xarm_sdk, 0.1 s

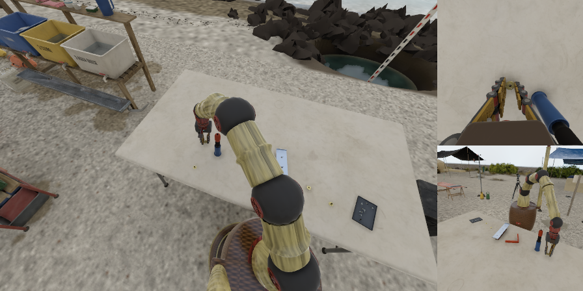R 619 384 49, 1 0 -100, 6 -100 0, 21. Base. Camera 48 208 941, 52 8 -85, 16 -99 0
arm.set_servo_cartesian([618.5, 383.7, 49.0, 179.9, -0.3, 3.5])
arm.set_gripper_position(133)
base.move(0.0, 0.0, 0.0)

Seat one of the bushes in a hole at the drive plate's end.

arm.set_servo_cartesian([621.3, 378.9, 81.1, 179.8, 0.2, 2.0])
arm.set_gripper_position(114)
